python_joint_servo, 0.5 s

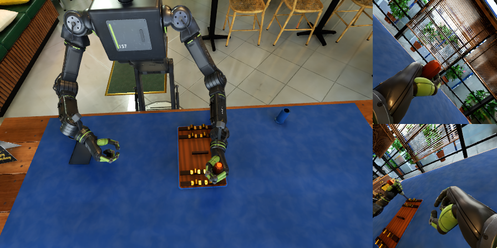R joints 28 30 -30 93 78 -42 33, 537 -51 126, -8 90 -42, 100 8 0, 2, tips 18 35 106, 18 60 108, 7 43 74, -10 40 66, -21 39 59. L joints 29 31 -20 69 -22 10 145, 686 278 177, 64 -77 4, -76 -64 -11, 0, tips 35 -64 102, 20 -37 68, 6 -36 68, -9 -32 63, -22 -31 61. Torso joints 391. Base. Camera 860 225 824, -53 0 -85, 4 100 -2
right.servo_j([0.486, 0.517, -0.531, 1.615, 1.370, -0.726, 0.574])
right.gripper.move(0.002)
right.move_thumb(0.018, 0.035, 0.106)
right.move_index(0.018, 0.060, 0.108)
right.move_middle(0.007, 0.043, 0.074)
right.move_ring(-0.010, 0.040, 0.066)
right.move_little(-0.021, 0.039, 0.059)
left.servo_j([0.506, 0.538, -0.348, 1.201, -0.387, 0.172, 2.523])
left.gripper.move(0.000)
left.move_thumb(0.035, -0.064, 0.102)
left.move_index(0.020, -0.037, 0.068)
left.move_middle(0.006, -0.036, 0.068)
left.move_ring(-0.009, -0.032, 0.063)
left.move_little(-0.022, -0.031, 0.061)
torso.move(0.391)
base.move(0.000, 0.000, 0.000)

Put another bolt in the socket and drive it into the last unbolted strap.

right.servo_j([0.486, 0.517, -0.531, 1.616, 1.369, -0.726, 0.576])
right.move_middle(0.006, 0.043, 0.074)
right.move_little(-0.021, 0.040, 0.059)
left.servo_j([0.500, 0.537, -0.341, 1.209, -0.382, 0.173, 2.523])
left.move_thumb(0.035, -0.066, 0.102)
left.move_index(0.021, -0.048, 0.059)
left.move_middle(0.005, -0.046, 0.060)
left.move_ring(-0.010, -0.043, 0.053)
left.move_little(-0.022, -0.041, 0.046)
